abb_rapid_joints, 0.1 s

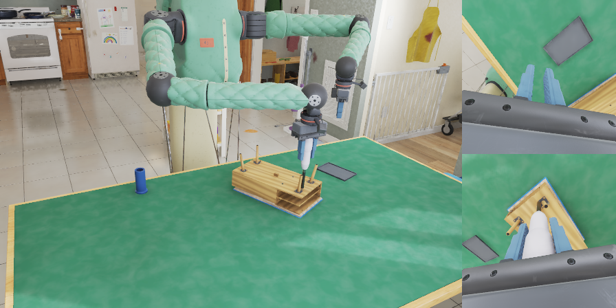R joints 74 20 -79 79 -105 93 58, 883 12 219, -2 0 -100, -1 -100 0, 35. L joints 95 72 -109 123 83 -77 103, 615 392 232, 0 0 -100, 78 -63 0, 17. Torso joints 766. Base. Camera 1829 -773 766, -81 42 -42, 45 89 2
T_ROB_R: MoveAbsJ [74.3,19.8,-78.6,78.8,-105.2,92.9,57.6], vmax, fine, tool0;
T_ROB_R: g_MoveTo 34.6;
T_ROB_L: MoveAbsJ [94.8,71.9,-108.6,123.0,83.0,-77.3,102.6], vmax, fine, tool0;
T_ROB_L: g_MoveTo 17.0;
Set_torso [765.7];
Set_base [0.0,0.0,0.0];

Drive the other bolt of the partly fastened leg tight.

T_ROB_R: MoveAbsJ [74.0,19.8,-78.7,78.7,-105.4,92.7,57.5], vmax, fine, tool0;
T_ROB_R: g_MoveTo 0.2;
Set_base [0.1,0.0,0.0];
